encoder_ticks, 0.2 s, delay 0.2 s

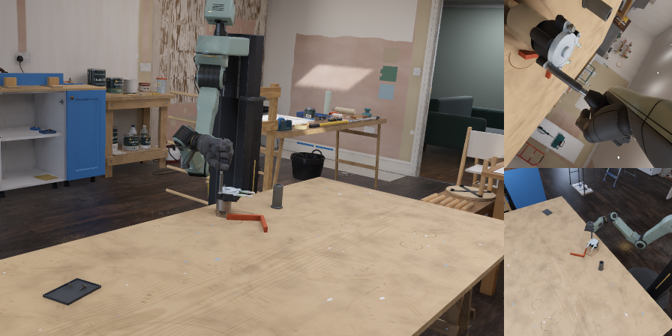R joints -32 19 108 62 -64 -134, 536 499 219, 67 74 -7, -74 67 -3, 0, tips 44 75 124, 26 47 79, 7 46 79, -13 43 73. Torso joints 505. Base. Camera 1903 1707 615, -77 -60 -22, -63 77 7
1681,2264,3271,2754,1322,520,0,44,75,124,26,47,79,7,46,79,-13,43,73,505,0,0,2048

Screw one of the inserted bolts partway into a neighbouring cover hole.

1682,2274,3290,2742,1308,549,0,43,78,122,27,56,69,7,55,73,-13,52,64,505,0,0,2048
